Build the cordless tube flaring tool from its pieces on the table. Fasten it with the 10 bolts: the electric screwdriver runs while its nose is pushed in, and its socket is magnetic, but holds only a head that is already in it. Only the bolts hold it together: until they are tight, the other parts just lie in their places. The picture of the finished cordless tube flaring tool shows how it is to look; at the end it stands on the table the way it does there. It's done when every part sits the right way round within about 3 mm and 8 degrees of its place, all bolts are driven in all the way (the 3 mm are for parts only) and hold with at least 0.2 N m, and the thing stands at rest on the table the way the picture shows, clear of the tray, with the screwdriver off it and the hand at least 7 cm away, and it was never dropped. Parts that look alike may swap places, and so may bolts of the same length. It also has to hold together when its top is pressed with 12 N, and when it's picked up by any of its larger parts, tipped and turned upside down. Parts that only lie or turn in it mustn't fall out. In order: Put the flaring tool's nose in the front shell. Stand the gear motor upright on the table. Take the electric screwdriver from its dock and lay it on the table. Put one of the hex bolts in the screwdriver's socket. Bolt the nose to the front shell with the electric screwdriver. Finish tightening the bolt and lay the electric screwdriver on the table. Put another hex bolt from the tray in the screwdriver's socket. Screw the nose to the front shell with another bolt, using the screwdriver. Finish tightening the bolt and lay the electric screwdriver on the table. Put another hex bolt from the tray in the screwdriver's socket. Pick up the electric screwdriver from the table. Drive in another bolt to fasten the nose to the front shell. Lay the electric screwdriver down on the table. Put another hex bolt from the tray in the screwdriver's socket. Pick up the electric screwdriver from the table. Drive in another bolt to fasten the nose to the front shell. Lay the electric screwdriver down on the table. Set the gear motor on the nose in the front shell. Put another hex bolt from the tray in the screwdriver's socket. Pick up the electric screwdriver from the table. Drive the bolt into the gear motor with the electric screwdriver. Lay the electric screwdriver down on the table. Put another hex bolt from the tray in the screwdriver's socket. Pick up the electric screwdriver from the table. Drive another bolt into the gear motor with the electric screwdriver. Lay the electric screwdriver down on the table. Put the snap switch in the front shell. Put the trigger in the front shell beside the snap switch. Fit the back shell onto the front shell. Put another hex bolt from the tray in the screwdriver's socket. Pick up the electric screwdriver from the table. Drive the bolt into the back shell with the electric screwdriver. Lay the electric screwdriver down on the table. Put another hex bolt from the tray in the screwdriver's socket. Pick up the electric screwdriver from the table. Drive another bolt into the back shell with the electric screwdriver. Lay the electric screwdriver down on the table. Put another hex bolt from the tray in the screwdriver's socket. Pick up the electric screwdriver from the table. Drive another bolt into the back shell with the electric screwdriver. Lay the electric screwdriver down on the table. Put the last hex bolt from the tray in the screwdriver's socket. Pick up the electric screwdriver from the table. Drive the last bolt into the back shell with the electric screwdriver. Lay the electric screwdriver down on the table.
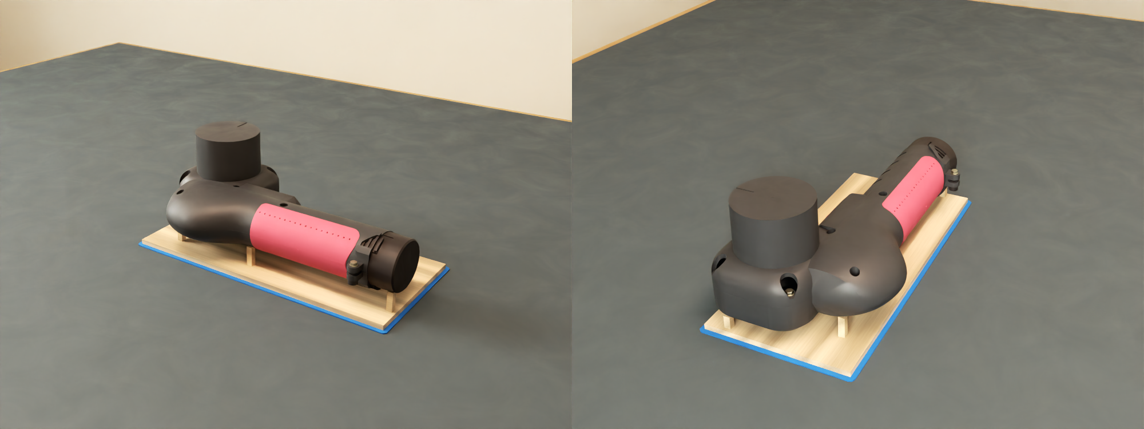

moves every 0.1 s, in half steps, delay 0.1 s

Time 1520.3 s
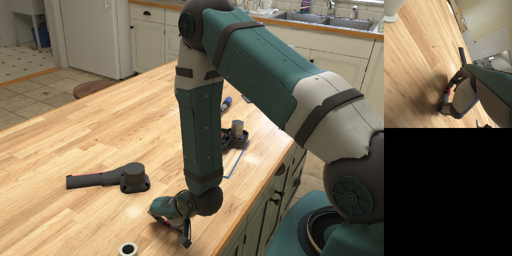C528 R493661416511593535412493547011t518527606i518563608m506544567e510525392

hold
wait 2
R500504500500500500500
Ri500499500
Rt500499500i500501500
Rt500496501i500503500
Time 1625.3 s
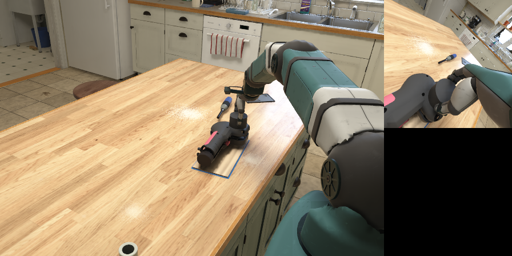C528 R551634526494600500506500600052t515513625i524580625m506580625e558548415

hold
hold
hold
hold
Rt502527495
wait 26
R498498500500498500500m501485496
R496496500500496498500
R496500500
R498502500
R498504500
R496504500
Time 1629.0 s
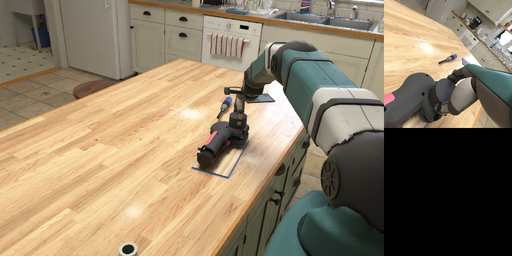C528 R551634526495600501504500600052t516513625i524580625m507580625e558548415

R496506500
hold
R498502500
hold
R498500498
hold
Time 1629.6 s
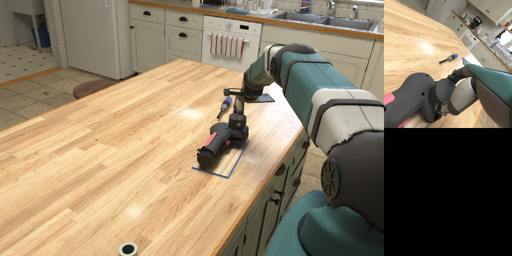C528 R550635526495600501504500600052t516513625i524580625m507580625e557549415

R498502498
R498504498
R498504498
R498502500
R498502500
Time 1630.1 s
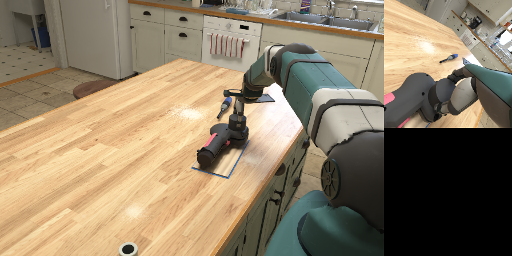C528 R550636526495600501505500600052t516513625i524580625m507580625e557549415

R498502498
R498502498
R500502498
Rt501527495
R498502498
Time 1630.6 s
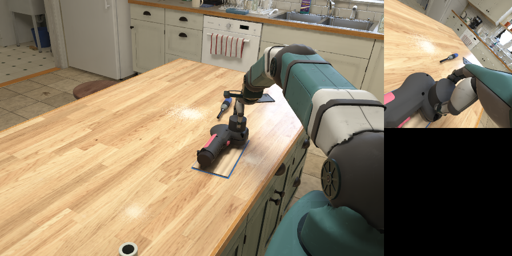C528 R551637525495600501505500600052t516513625i524580625m507580625e558550415

R498502498
R500500498500502502500
R498500498
R498500498
hold
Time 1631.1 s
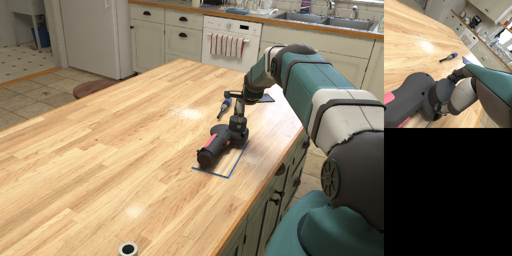C528 R551637525494600501506499600052t516513625i524580625m507580625e558549415

hold
hold
hold
hold
hold
hold
hold
hold
hold
hold
hold
hold
hold
hold
hold
hold
hold
hold
hold
hold
hold
hold
hold
hold
hold
hold
hold
hold
hold
hold
hold
hold
hold
hold
hold
hold
hold
hold
hold
hold
hold
hold
Rt502527495
hold
hold
hold
hold
hold
hold
hold
hold
hold
hold
hold
hold
hold
hold
hold
hold
hold
hold
hold
hold
hold
Rm500484495
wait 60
Rm499484495
hold
hold
hold
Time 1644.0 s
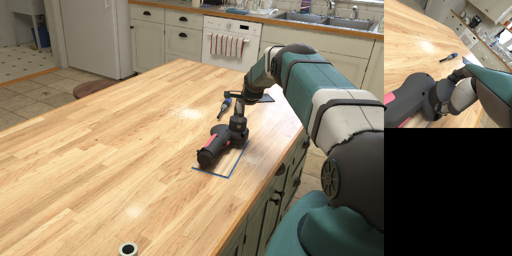C528 R551637525494600501506500600052t515513625i524580625m506580625e558549415

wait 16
R498500496
hold
hold
R498502496
hold
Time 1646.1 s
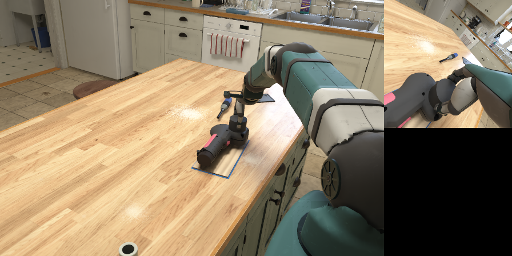C528 R551637525494600501506499600052t515513625i524580625m505581625e558549415

R498504496
Rt502526495
R500506496
hold
hold
R498504498
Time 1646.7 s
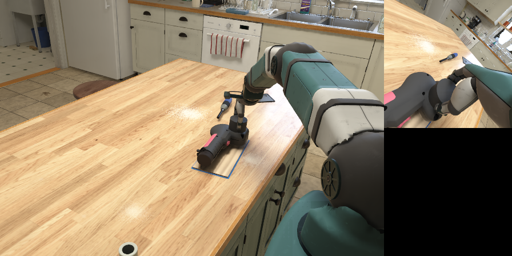C528 R551638525494600501506499600052t515513624i524580625m505581625e558549415

hold
hold
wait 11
Rm501484495
hold
Rt501526495
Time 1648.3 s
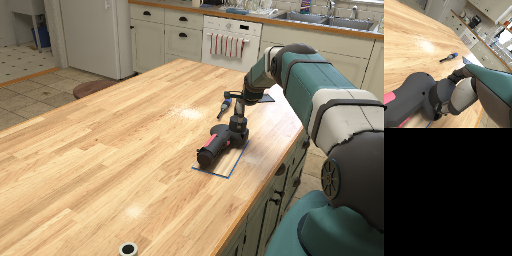C528 R551638525494600501506499600052t515513624i524580625m506581625e558549415

hold
hold
hold
hold
hold
hold
hold
hold
Rt502526495
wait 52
R498502498
R498500498
R496498498
R498496498
R498496498t502526495
R500496498
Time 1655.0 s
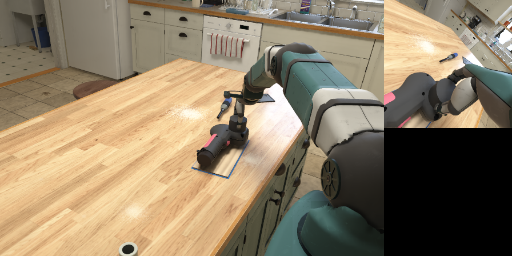C528 R551637525494600501506500600052t515513625i524580625m506581625e558549415

hold
R498498498
hold
hold
hold
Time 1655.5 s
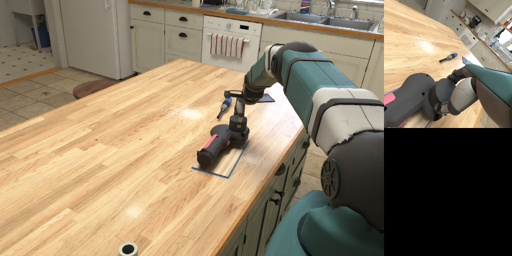C528 R551637525494600501506499600052t516513625i524580625m506581625e558548415

hold
hold
hold
hold
hold
Rt501526495
hold
hold
hold
hold
hold
Rt500526495
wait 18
Rt499526495
hold
hold
hold
hold
hold
R496498500500498500500
hold
Rm500484496
hold
hold
hold
hold
hold
hold
hold
hold
hold
hold
hold
hold
hold
hold
Rt499526495
hold
hold
hold
hold
hold
hold
hold
hold
Rt498526495
hold
hold
hold
hold
hold
Rm501484496
hold
R496500498
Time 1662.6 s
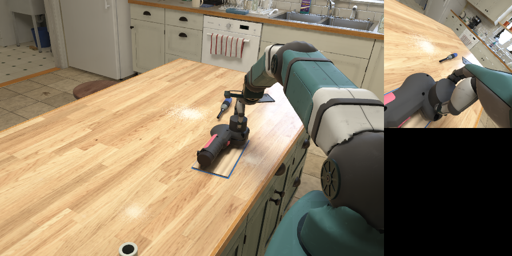C528 R551637525494600501506499600052t515513625i524580625m506581625e558548415

R496502498
R496502500
R496502500
R494502499
R494502497
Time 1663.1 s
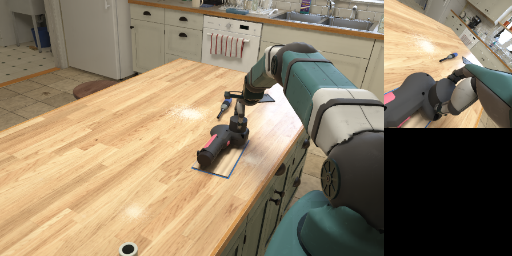C528 R551638525494600501506499600052t515513625i524580625m506581625e558549415

R494502497
hold
hold
hold
Rt499526495
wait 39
Rt500526496
hold
Rt500526495
hold
hold
hold
hold
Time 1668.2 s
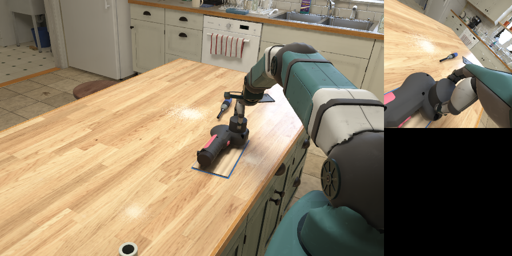C528 R551638525494600501506499600052t515513625i524580625m506581625e558549415

hold
hold
hold
hold
hold
hold
hold
hold
hold
hold
hold
hold
hold
hold
hold
hold
hold
hold
hold
hold
hold
hold
hold
hold
hold
hold
hold
hold
hold
hold
hold
hold
hold
hold
hold
hold
hold
Rt501526495
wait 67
R496498498
hold
R496496500
hold
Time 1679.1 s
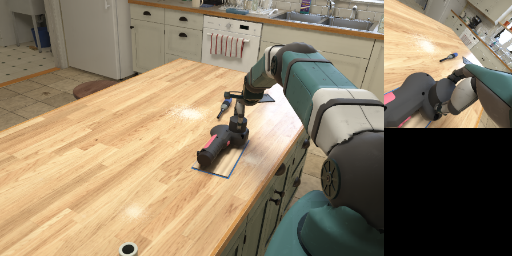C528 R551638525494600501506499600052t516513625i524580625m506581625e558549415

hold
Rt500526495
R496500500
R496502498
R496502498
hold
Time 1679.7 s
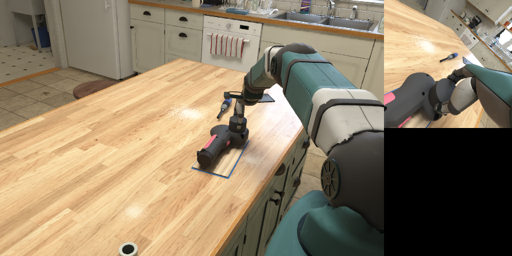C528 R551638525494600501505499600052t515513625i524580625m506581625e558549415

hold
hold
hold
hold
hold
hold
hold
hold
hold
hold
Rt501526495
hold
hold
hold
hold
hold
hold
hold
hold
hold
hold
hold
hold
hold
hold
hold
hold
hold
hold
hold
hold
hold
hold
hold
hold
hold
hold
hold
hold
hold
hold
hold
hold
Rm500484496
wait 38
Rt501520497i499490499m500487497
Rt500507499i500496499m500496499
Rt500499500i500501500m500501500
Rt500497500i500503500m500503500
R498500500500500500500t500495500i500504500m500505500
Rt500483500i500516500m500517500
Rt500483500i499517500m500518500
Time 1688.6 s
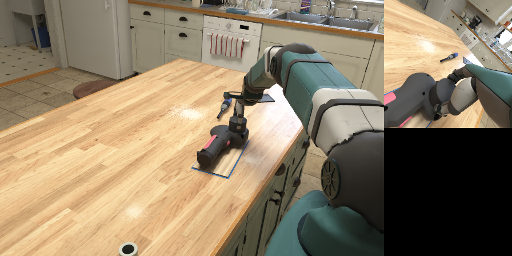C528 R550638525494600501505499600058t515510625i524584625m506584625e557549415

Ri499512500m500512500
Rt500496499m500503499
Rm500499500
Ri500499500
hold
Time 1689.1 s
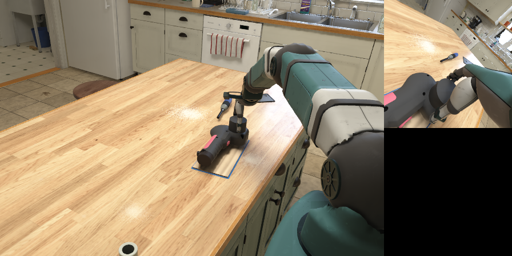C528 R550638525494600501505499600090t515494624i523600626m506599625e557549415

R500496500
R500474500
R498452500
R498448500
R498460500
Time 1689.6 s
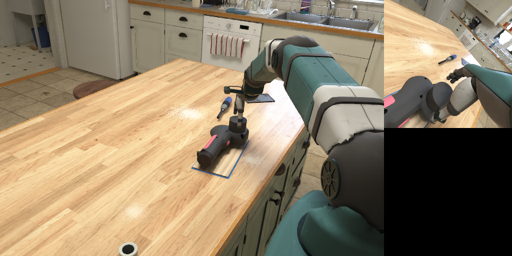C528 R550631525494600501505499600090t515494624i523599626m506599625e557543414

R500478500
hold
hold
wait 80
R500498498
R499482490
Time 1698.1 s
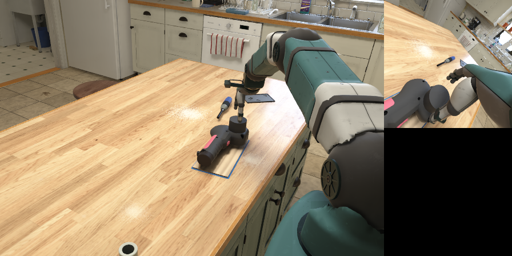C528 R550628525494600501505499600090t515494624i523599626m506599625e557541414

R500462478
R502450454
R504452428500498498500
R506464410
R505478402500498498500
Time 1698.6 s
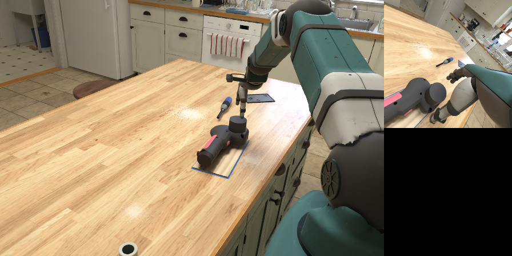C528 R551619516495600502505499600090t515494624i523599626m506599625e558524409

R505488398500498498500
R503492398500496498500
R503494396500496498500
R503496394500496498500
R503496394500498498500
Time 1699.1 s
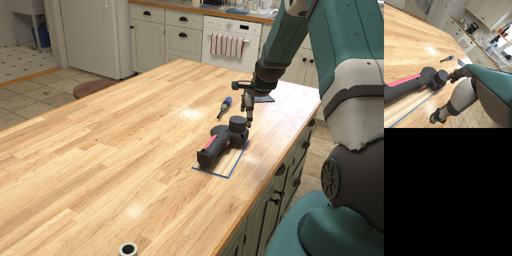C528 R552615488497600504502496600090t515494624i523599626m506599625e558499394

R503492398500498498500
R503490400
R503490400498496498500
R503490400500496498500
R502488406500496498500
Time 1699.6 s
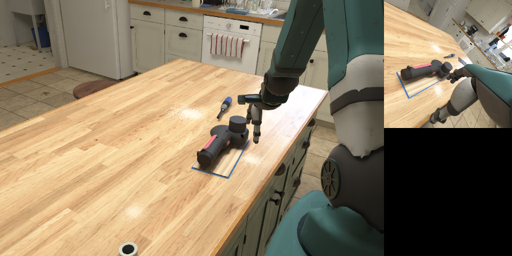C528 R553613464498600505500495600090t515494624i523599626m506599625e558489383

R505498420500498498500
R506512436
R504522456
R502524472
R501516484
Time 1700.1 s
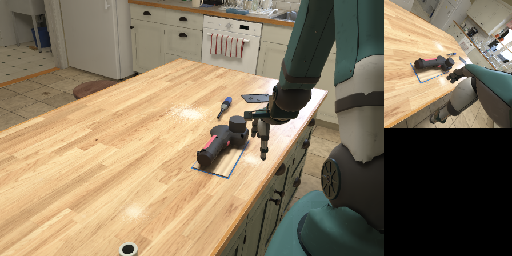C528 R554614445500600506499494600090t515494624i523599626m506599625e559484375

hold
hold
hold
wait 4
B500500502
R496500500500498500500 B499500507
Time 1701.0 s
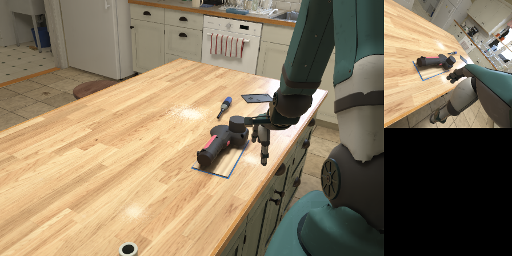C528 R554616443500600506499494600090t515494624i523599626m506599625e559484376

R488500499500496500500 B499500515
R478500496500494500500 B499500523
R472500494500494500500 B498500530
R470500493500494500500 B497500537
R473500492500494500500 B497500544
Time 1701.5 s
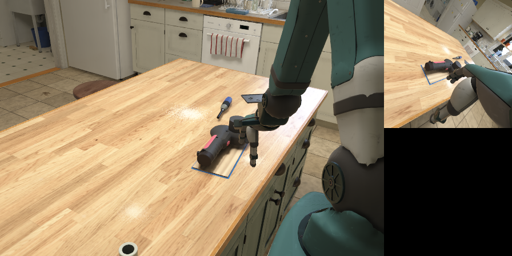C528 R543616440499600505489494599090t515494624i523599626m506599625e554484374

R473500490500492500500 B497500550
R473500490500494500500 B496500556
R475500490500494500500 B496500561
R479500488500494500500 B495500566
R479500488500494500500 B495500571
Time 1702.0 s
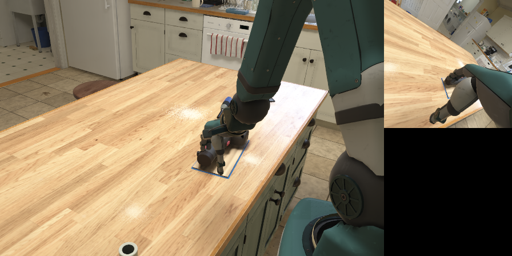C528 R515616427498600505463494593090t515494624i523599626m506599625e542484366

R481500488 B495500576
R483500488500496500500 B495500580
R485500489500496500500 B494500582
R489500489500496500500 B494500585
R493498489 B494500587
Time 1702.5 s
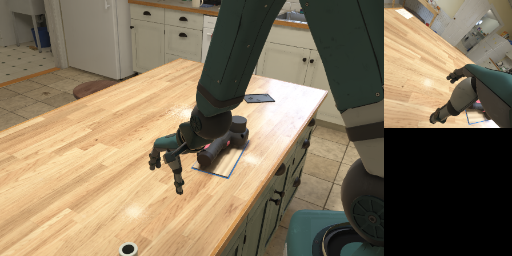C528 R487616403496600504435495576090t515494624i523599626m506599625e533484354

R493500491500498500500 B494500589
R495500491500498500500 B493500590
R497500494 B493500590
B494500589
B494500588
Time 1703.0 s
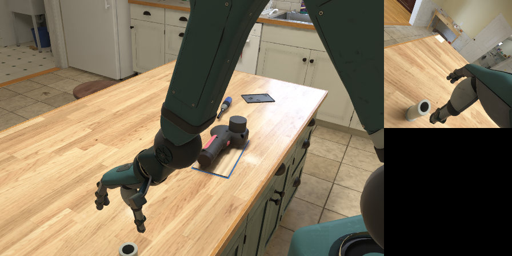C528 R470616372495600502415495553090t515494624i523599626m506599625e528484341

R498500502 B494500587
R500500504 B494500585
R501500506500502500500 B494500581
R501500510 B494500578
R503500514500504500500 B495500574
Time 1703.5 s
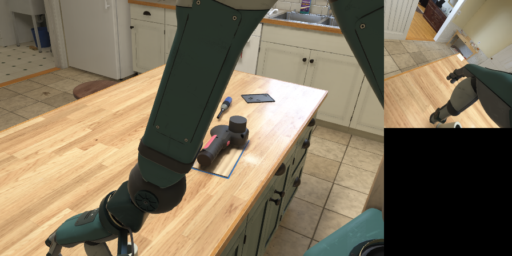C528 R463616336495600501403495523090t515494624i523599626m506599625e528484323

R503500516500504500500 B495500569
R501500516500504500500 B495500563
R498500520500504500500 B495500558
R500500522500506500500 B496500552
R498500524500506500500 B497500545
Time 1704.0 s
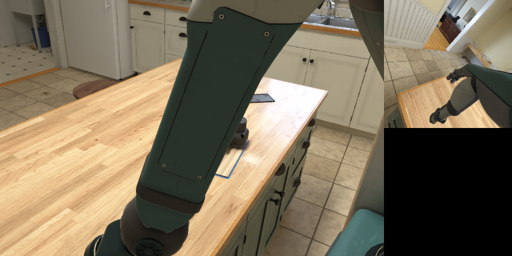C528 R464616313495600500400495504090t515494624i523599626m506599625e531484314

R498500526500506500500 B497500538
R496500526500506500500 B498500532
R496500528500506500500 B498500525
R496500528500506500500 B499500518
R495500530500508500500 B499500510
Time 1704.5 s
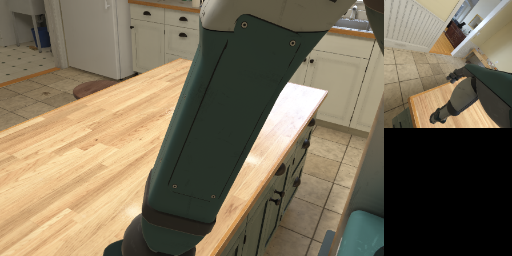C528 R466616306495600500400495497090t515494624i523599626m506599625e533484312

R495500532500508500500 B499500503
R496500528500506500500 B496500499
R498500522500504500500 B492500499
R499498516 B486500500
B481500501
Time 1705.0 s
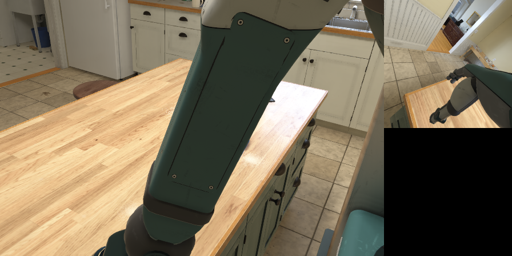C528 R466616312495600500400495502090t515494624i523599626m506599625e533484315

R500500502500500500500 B476500501
B472500501
B467500501
R502498500 B462500502
B457500501
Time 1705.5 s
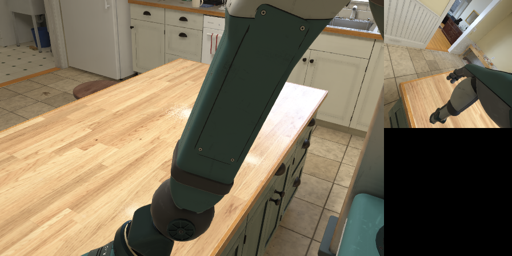C528 R473616324495600500400495502090t515494624i523599626m506599625e540484327

B453500501
R500500502 B450500500
B446500500
R500500502 B442500500
B438500500
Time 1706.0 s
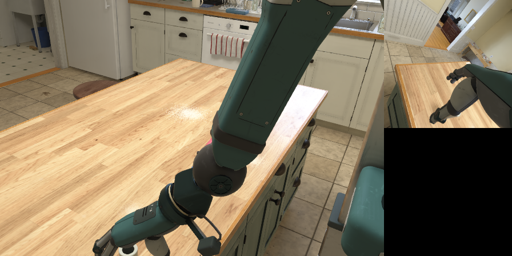C528 R485616345495600500400495502090t515494624i523599626m506599625e553484348

B435500500
B432500499
B430500499
R500500502 B428500499
B426500500
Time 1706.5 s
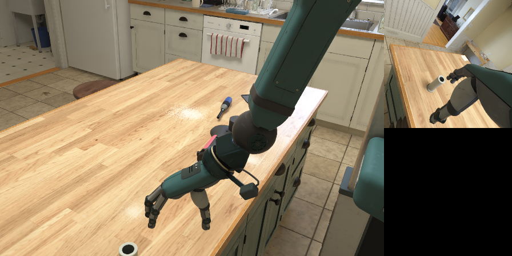C528 R505616378495600500400495502090t515494624i523599626m506599625e574484384

R500500500 B424500499
B422500499
B422500499
B421500500
B421500500
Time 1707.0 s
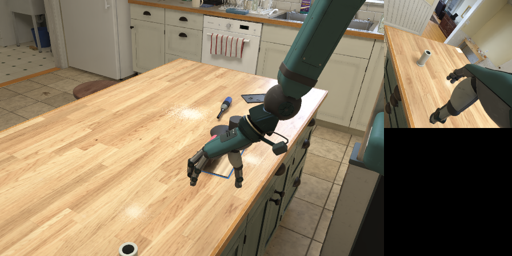C528 R523616409495600500400495503090t515494624i523599626m506599625e590484411

B421500499
B421500499
B422500499
B423500500
B425500499
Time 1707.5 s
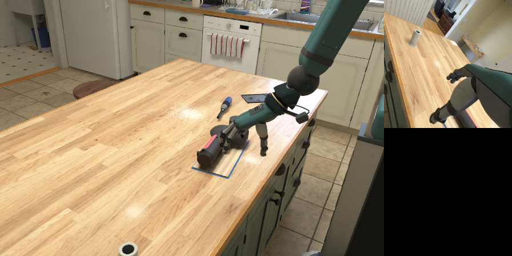C528 R546616448495600500400495503090t515494624i523599626m506599625e615484453

B426500499
B428500499
B431500500
B433500500
B436500500
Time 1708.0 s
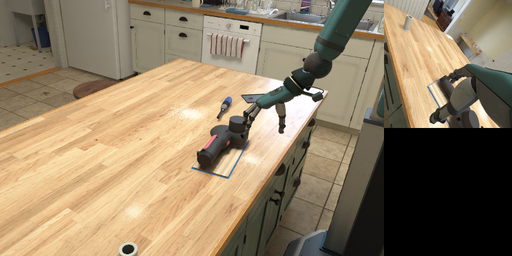C528 R566616480495600500400495503090t515494624i523599626m506599625e635484484

B439500499
B443500499
B447500499
B451500500
B454500500
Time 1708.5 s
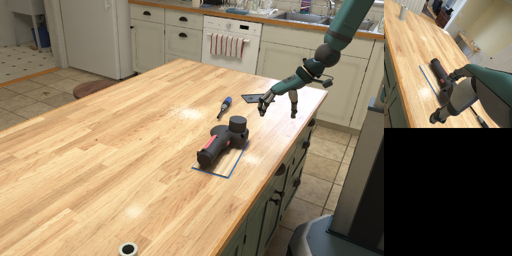C528 R581616506495600500400495503090t515494624i523599626m506599625e650484509

B459500500
B463500500
B468500500
B473500500
B478500499
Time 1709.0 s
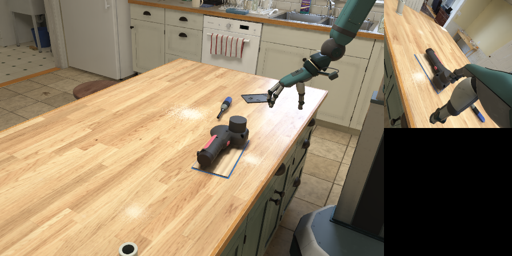C528 R591616522495600500400495503090t515494624i523599626m506599625e659484525

B483500499
B488500499
B493500500
hold
hold
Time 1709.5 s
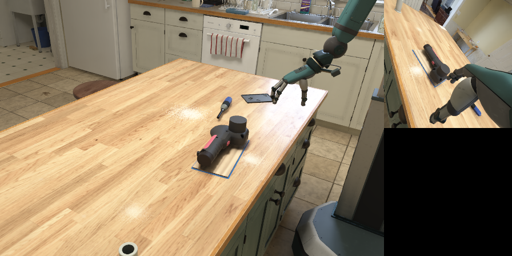C528 R595616528495600500400495503090t515494624i523599626m506599625e662484530

hold
hold
hold
hold
hold
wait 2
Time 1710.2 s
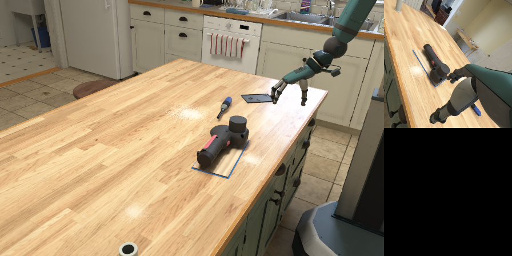C528 R595616528495600500400495503090t515494624i523599626m506599625e662484530

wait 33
B500500498
R500500504 B500500494
R499500512500502500500 B501500487
R498500520500506500500 B502500479
R498500526500506500500 B502500472
